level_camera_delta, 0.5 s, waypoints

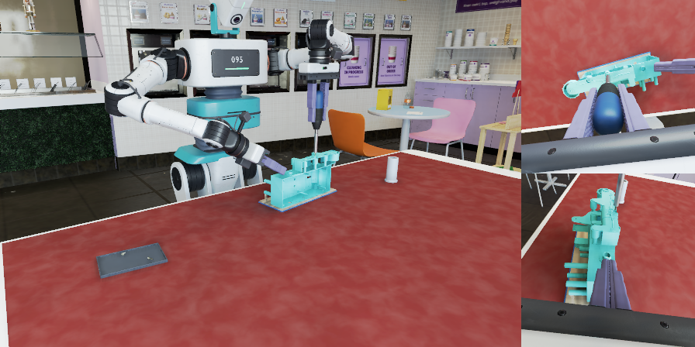R 61 334 1110, 70 53 48, 57 -1 -82, 0. L 178 185 1190, -1 100 1, -82 0 -57, 34. Base. Camera 462, 0 30 95, 100 1 0

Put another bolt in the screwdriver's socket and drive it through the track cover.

R500500500500500500505 L501506501500500500490 B500500500
